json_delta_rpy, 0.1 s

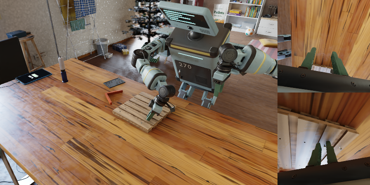R 572 -37 40, 22 -38 -90, 86 50 0, 14. L 432 279 267, -1 0 -100, 100 -4 -1, 41. Base. Camera 1392 498 818, -68 -51 -53, -60 80 1

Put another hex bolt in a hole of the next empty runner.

{"right": {"position": {"x": -0.2, "y": 0.1, "z": 5.5}}}
